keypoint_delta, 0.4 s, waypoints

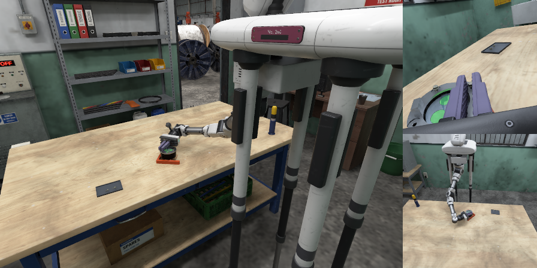R -239 608 1133, -36 6 -93, -93 -1 36, 8. Base. Camera 678, -1 42 91, 100 2 0

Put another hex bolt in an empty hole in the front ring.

R500496500514504494486504505 B500500500
